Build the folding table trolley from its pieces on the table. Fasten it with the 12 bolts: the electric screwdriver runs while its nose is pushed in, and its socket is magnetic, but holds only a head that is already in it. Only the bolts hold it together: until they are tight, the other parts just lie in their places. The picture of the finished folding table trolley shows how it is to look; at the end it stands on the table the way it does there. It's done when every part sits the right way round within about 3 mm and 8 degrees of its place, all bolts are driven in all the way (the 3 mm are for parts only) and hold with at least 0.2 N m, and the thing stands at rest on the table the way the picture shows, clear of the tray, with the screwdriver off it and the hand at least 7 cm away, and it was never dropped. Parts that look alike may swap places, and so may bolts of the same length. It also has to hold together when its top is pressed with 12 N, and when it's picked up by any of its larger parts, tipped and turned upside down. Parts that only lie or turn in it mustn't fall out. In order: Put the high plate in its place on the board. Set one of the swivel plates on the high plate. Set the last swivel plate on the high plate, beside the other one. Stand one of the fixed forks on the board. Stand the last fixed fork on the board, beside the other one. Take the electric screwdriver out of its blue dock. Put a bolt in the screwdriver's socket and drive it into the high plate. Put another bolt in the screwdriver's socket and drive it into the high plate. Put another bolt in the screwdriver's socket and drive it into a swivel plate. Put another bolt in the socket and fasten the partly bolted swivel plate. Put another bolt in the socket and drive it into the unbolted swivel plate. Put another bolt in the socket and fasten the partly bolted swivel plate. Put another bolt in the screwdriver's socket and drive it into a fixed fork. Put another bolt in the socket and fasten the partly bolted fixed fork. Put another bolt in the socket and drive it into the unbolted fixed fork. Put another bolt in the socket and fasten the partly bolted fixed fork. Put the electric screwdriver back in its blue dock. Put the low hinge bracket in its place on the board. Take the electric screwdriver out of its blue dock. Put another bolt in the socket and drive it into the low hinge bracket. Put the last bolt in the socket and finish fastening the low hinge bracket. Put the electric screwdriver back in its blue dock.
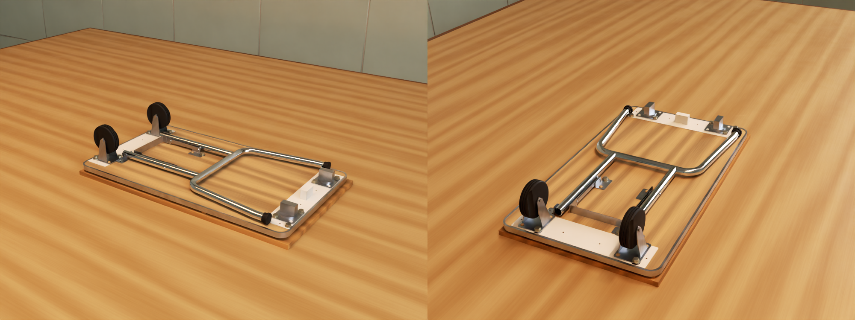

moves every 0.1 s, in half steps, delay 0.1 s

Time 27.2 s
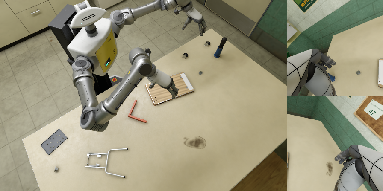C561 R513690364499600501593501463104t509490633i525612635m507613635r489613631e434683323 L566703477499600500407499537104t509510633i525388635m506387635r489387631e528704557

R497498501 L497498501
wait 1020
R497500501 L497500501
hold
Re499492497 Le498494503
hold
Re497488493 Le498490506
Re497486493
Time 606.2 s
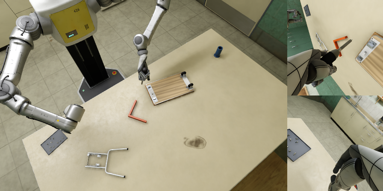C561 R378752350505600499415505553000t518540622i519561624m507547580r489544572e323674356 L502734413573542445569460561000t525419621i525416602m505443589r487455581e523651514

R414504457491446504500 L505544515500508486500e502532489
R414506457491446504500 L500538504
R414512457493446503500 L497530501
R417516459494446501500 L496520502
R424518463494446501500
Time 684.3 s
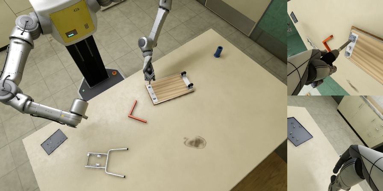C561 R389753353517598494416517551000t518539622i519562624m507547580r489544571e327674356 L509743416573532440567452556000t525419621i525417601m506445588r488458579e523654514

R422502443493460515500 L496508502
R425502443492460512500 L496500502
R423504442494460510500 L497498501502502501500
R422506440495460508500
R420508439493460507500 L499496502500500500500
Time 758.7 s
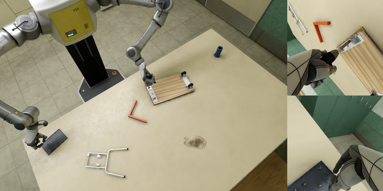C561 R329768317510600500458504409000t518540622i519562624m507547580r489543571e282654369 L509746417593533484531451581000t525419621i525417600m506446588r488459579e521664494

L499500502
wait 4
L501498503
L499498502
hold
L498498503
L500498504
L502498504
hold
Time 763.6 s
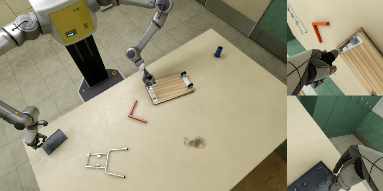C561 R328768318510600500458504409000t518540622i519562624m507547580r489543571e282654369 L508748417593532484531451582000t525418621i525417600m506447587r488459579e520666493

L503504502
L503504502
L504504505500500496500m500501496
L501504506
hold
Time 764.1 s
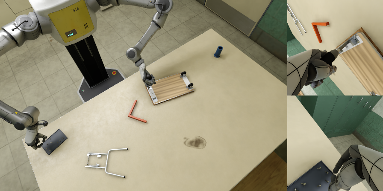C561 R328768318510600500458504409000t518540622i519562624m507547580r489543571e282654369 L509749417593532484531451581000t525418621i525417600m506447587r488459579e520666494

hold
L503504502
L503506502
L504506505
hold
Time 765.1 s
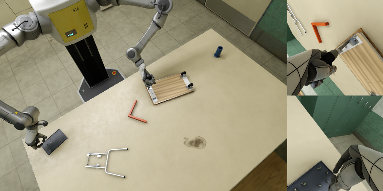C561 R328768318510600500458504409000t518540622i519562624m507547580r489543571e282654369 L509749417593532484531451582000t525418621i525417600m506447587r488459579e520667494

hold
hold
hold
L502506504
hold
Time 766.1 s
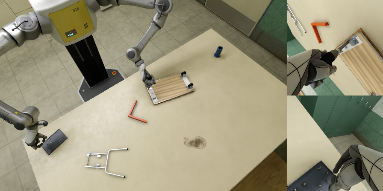C561 R328768318510600500458504409000t518540622i519562624m507547580r489543571e282654369 L509749417593532484531451582000t525418621i525417600m506447587r488459578e520667493

hold
L502504504
L502502504
L502500504501500498500
L502498504
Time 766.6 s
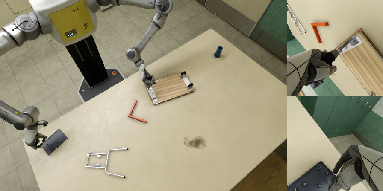C561 R328768318510600500458504409000t518540622i519562624m507547580r489543571e282654369 L508749417593532484531451582000t525418621i525417600m506447587r488459578e520667493

L502498504501500498500i500506498r499499495
Lm500501496
hold
L502504504
L502508504
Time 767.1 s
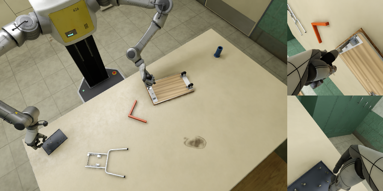C561 R329768317510600500458504409000t518540622i519562624m507547580r489543571e282654369 L509749417593533484531451581000t525418621i525417600m506447587r488459578e520666494

L502508504500500496500
L502508504
hold
Lr500499494
hold
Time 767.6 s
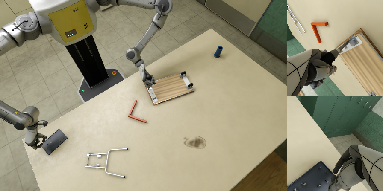C561 R328768318510600500458504409000t518540622i519562624m507547580r489543571e282654369 L508750417593532485530451582000t525418621i525417600m506447587r488460578e520667493

hold
hold
hold
hold
hold
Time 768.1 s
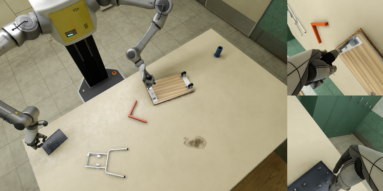C561 R328768318510600500458504409000t518540622i519562624m507547580r489543571e282654369 L508750417593532484531451582000t525418621i525417600m506447587r488460578e520667493

hold
hold
hold
hold
hold
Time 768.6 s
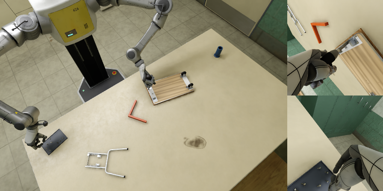C561 R328768318510600500458504409000t518540622i519562624m507547580r489543571e282654369 L508750417593532484531451582000t525418621i525417600m506447587r488460578e520667493

hold
hold
hold
hold
hold
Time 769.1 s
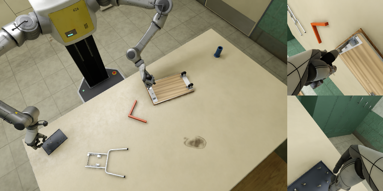C561 R328768318510600500458504409000t518540622i519562624m507547580r489543571e282654369 L508750417593532484531451582000t525418621i525417600m506447587r488460578e520667493

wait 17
R501504503 L502504504
R503524502498504499500 L501498506500500500500
R503540502498508499500 L505494503502500504500
R503544502 L516500494510500511500
R502540504500504500500 L524506485518500521500
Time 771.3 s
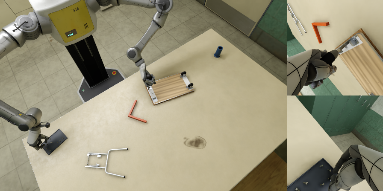C561 R329775318510599500455504411000t518540622i519562624m507547580r489543571e284658367 L509749417592536485532451581000t525418621i525417600m506447587r488460578e521666494

R501530503 L528510482521500527500
R501518503 L530514483522500528500
R502506501 L530516483523500531500e493458481
Rt500502500i500499501e510502495 L528518482521500530500
Rt501504500i500497501 L523520486521502527500
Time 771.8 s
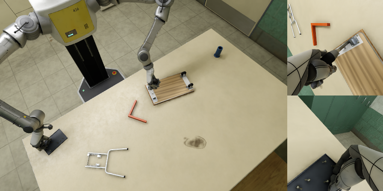C561 R329780317510599499454504412000t518540622i519561623m507547580r489543571e287663366 L516754412580560495546446570000t525418621i525417600m506447587r488460578e520656493

Ri500497501 L518516490517502522500
Rt501504501i500496501 L509506496509500513500
Rt500501500i500500501 L502494501
Rt500503499i500498500m500500498r500500498 L501484503
Rt500504498i500497499m500500497r500500497 L502482501
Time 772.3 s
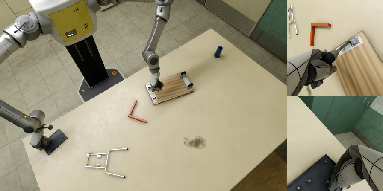C561 R329780317510599499454504411000t518543623i520557624m507547580r489543571e287663365 L519757410571571501553446565000t525418621i525417600m506447587r488460578e518650488

Rm500500496r500500497
Rm500500497r500501497 L500496500
Rm500500497
hold
Rr500500499
hold
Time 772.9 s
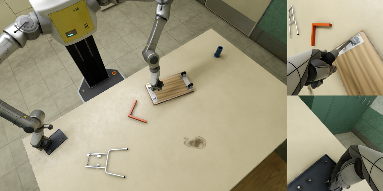C561 R329780317510599499454504411000t519544622i520556623m507547574r489544566e287663365 L519755409571570501553445565000t525418621i525417600m506447587r488460578e518648489

hold
hold
hold
hold
hold
hold
hold
hold
hold
hold
hold
hold
hold
hold
hold
hold
hold
hold
hold
hold
hold
hold
hold
hold
hold
hold
hold
hold
hold
hold
hold
hold
hold
hold
hold
hold
hold
hold
hold
hold
hold
hold
hold
hold
hold
hold
hold
hold
hold
hold
hold
hold
hold
hold
hold
hold
hold
hold
hold
hold
hold
hold
Ri500499500
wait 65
R500488504 L503482499
R501466506 L509462494
R517452514500514500500 L494448480499494502500
R538454526500540500500 L469444463498486503500
R557466537502558501500t500503499 L444456450497482508500e474474443
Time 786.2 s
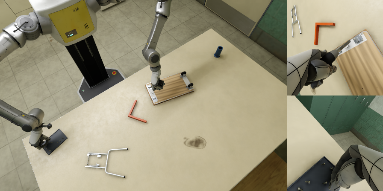C561 R331775318511599499450504413000t519545622i519557624m507547574r489544566e286659366 L520749407571570502552446566000t525418621i525417600m506447587r488460578e517643488

R571476541501564503500t500503499 L425476447497482512500
R581484544502566504500t500503499i500498499 L414490450491482518500
R585490549503566502500t500503499 L414498457488482523500
R585492552505566503500 L413504461484484528500e491532473
R584494551505564503500e597540481 L412510463480484532500
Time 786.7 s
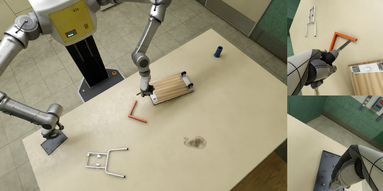C561 R349769329508600494411504456000t519545622i519557624m507547574r489544566e304665359 L500743393560579509546456577000t525418621i525417600m506447587r488460578e512643476

R585494549506562502500 L417514466476486534500
R585494549509562501500 L424514470472488537500
R584498551512562500500 L431520477473490535500
R584496551510562499500t500502499 L440520483476492530500
R584498551511562498500 L448524488482494521500
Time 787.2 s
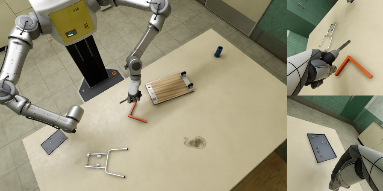C561 R371768342503600498401504514000t519545622i519557624m507547574r489544566e326676356 L477748383533594497544488589000t525418621i525417600m506447587r488460578e514659476

R586500550512560496500t500502499 L455526493490498512500
R586500550513560491500t500502499 L463522495
R585498549514560490500t500502499 L471518498
R581498547513560487500t500502499 L483512501
R581494547512562484500t500502499i501497498 L492502502497500501500
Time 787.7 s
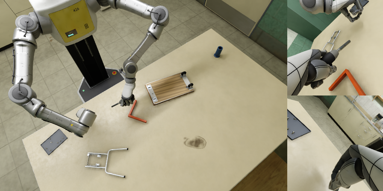C561 R395768356508600506424502565000t519545622i519557624m507547574r489544566e339687359 L465755380523597490542499591000t525418621i525417600m506447587r488460578e513674475

R579492548514560483500t500502499
R575492543512556481500
R566490538508552479500
R557488534506548480500i500498499
R547484527505538482500
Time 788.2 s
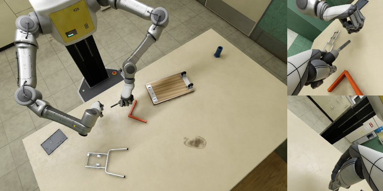C561 R416766367526596507469502595000t519545622i520556623m507547574r489544566e337696362 L464756380523597489542500591000t525418621i525417600m506447587r488460578e513675475

R538478519504528486500
R529476514502518489500
R522476510
R513482506t500502500
R507490504
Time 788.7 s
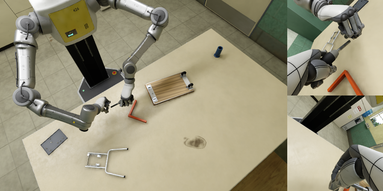C561 R427761372536593502491501600000t519545622i520557623m507547574r489544566e334699362 L464756380523597489542500591000t525418621i525417600m506447587r488460578e513675476

hold
hold
R496496502t500503499i500497499
Rt500503499
R499500502t500503499
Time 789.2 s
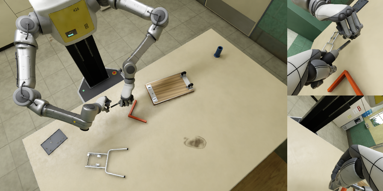C561 R427760372537593502491501600000t519545623i520556624m507547574r489544566e334698362 L464756380523597489542500591000t525418621i525417600m506447587r488460578e513675475

Rt500503499
Rt500503499
Rt500503499
Rt500503499
hold
hold
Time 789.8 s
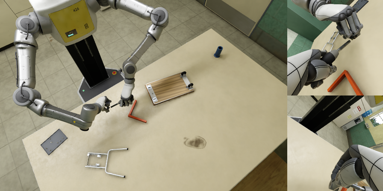C561 R428760372537593502491501600000t519545623i520556624m507547574r489544566e334698362 L464756380523597489542500591000t525418621i525417600m506447587r488460578e513675475

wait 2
Rt500503498
Rt500503498
Rt500503498
Rt500503499
Rt500503499
Rt500503499
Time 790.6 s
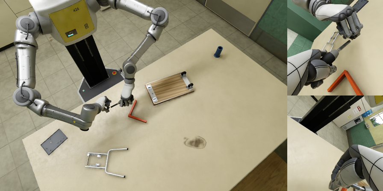C561 R428760372537593502491501600000t519545622i520556624m507547574r489544566e334698362 L464756380523597489542500591000t525418621i525417600m506447587r488460578e513675475

Rt500503499
Rt500503499
Rt500503499
Rt500503499
Rt500503499
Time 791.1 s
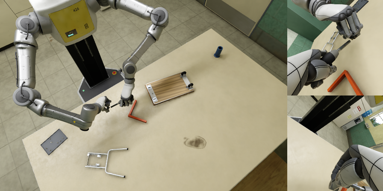C561 R428760372537593502491501600000t519545623i520556624m507547574r489544566e334698362 L464756380523597489542500591000t525418621i525417600m506447587r488460578e513675475

Rt500503499
Rt500503498
Rt500503498
Rt500503499
Rt500503499
